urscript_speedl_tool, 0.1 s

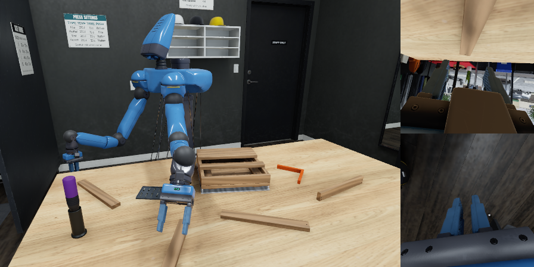R -766 643 1297, -4 100 -5, -59 -6 -81, 18. L -82 458 561, -12 68 -72, 99 0 -17, 62. Base. Camera 1317, 0 30 95, 100 1 0

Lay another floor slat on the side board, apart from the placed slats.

speedl(in_tool([0.000, 0.000, 0.000, 0.00, 0.00, 0.00]), a=5) # right
rq_move(206) # right
speedl(in_tool([0.067, -0.003, 0.059, 0.00, 0.00, 0.00]), a=5) # left
rq_move(87) # left
set_base([0.000, 0.000, 0.00])
